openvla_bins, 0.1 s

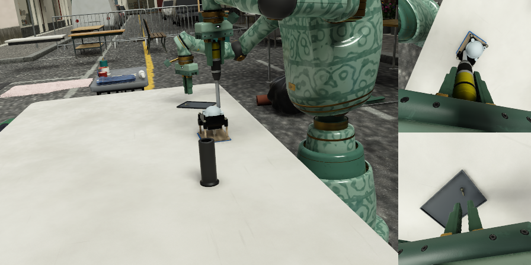R -46 -180 1760, 8 95 31, -59 -20 78, 13. L 52 -226 1281, 6 94 33, -88 21 -43, 31. Base. Camera 428, -8 -95 -31

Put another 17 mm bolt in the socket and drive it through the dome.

128 128 128 128 128 128 29 128 128 128 128 128 128 49 128 128 128
